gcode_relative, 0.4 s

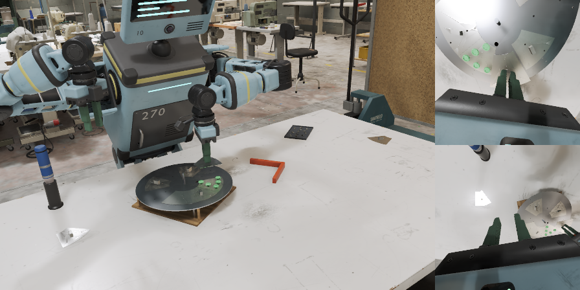R 350 -328 288, 0 1 -100, -46 89 1, 30. L 414 -5 109, 0 0 -100, -95 30 0, 7. Base. Camera 1423 -567 645, -79 47 -39, 53 84 -6

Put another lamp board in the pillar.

T2 G91 G1 X-0.5 Y-1.3 Z-10.4 A0.0 B0.0 C0.0 S0.0
